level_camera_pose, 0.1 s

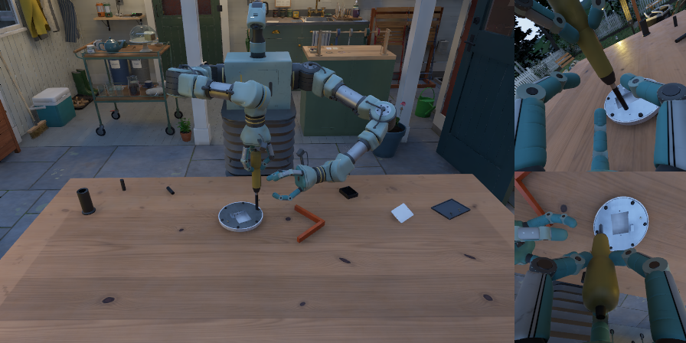R -11 572 999, 0 100 2, -97 0 25, 23, tips 0 -19 145, 18 10 145, -17 9 145. L 51 650 1009, -94 0 -34, -34 -1 94, 58, tips 0 37 147, 32 -18 146, -32 -18 147. Base. Camera 1545, -1 51 86, 100 1 0
R497643500500600502403500525023t500500500i500500500m500500500 L513662502406500466466499594058t500500500i500500500m500500500 B500500500

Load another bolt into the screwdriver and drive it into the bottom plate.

R497641500500600502403500525008t502529482i467477473m527484481 L514663503406503465465501594058
